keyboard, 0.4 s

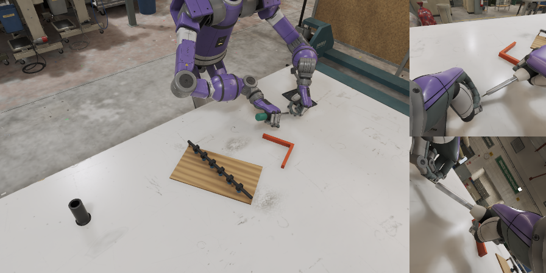R 291 814 890, 8 82 -57, 70 -45 -56, 0, tips 35 63 103, 20 37 69, 6 36 68, -9 33 62. L 398 824 1012, -52 85 -9, -54 -25 81, 0, tips 17 -42 106, 19 -52 107, 6 -44 68, -10 -42 60. Base. Camera 1596, 0 69 72, 100 -1 0

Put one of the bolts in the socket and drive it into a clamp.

R> a16 r13 s18 k1 e1 j2 L> d12 r16 w11 i1 q1 l3 z4 thumb 0 11 2 index -1 -10 1 middle 0 -1 3 ring 0 1 5
